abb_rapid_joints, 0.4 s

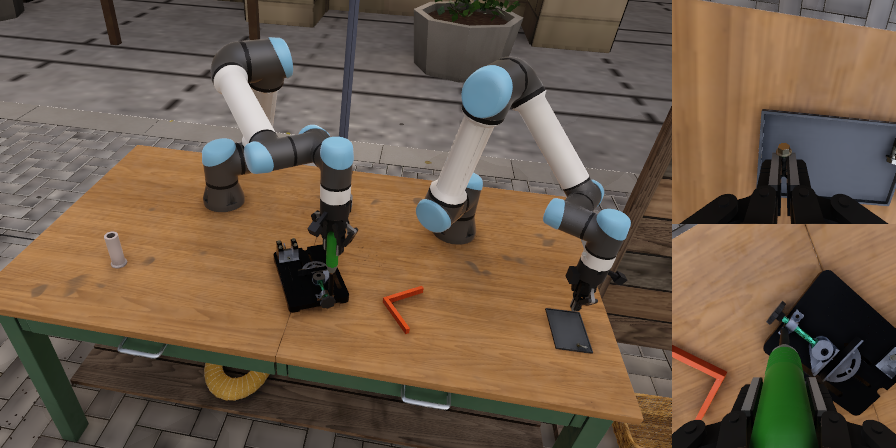R joints 36 22 83 104 90 -118, 493 65 221, 0 0 -100, -43 -90 0, 33. L joints -60 11 124 135 90 -142, 407 748 63, 0 0 -100, 99 14 0, 4. Camera 1505 226 1048, -79 -12 -60, -18 98 3
T_ROB_R: MoveAbsJ [36.3,21.7,82.6,104.2,90.0,-118.4], vmax, fine, tool0;
T_ROB_R: g_MoveTo 33.2;
T_ROB_L: MoveAbsJ [-59.9,10.8,124.2,135.0,89.9,-142.0], vmax, fine, tool0;
T_ROB_L: g_MoveTo 3.7;

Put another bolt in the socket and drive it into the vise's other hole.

T_ROB_R: MoveAbsJ [36.3,21.3,81.5,102.7,89.9,-118.4], vmax, fine, tool0;
T_ROB_R: g_MoveTo 23.6;
T_ROB_L: MoveAbsJ [-56.6,9.6,123.2,127.7,89.5,-122.8], vmax, fine, tool0;
T_ROB_L: g_MoveTo 0.0;
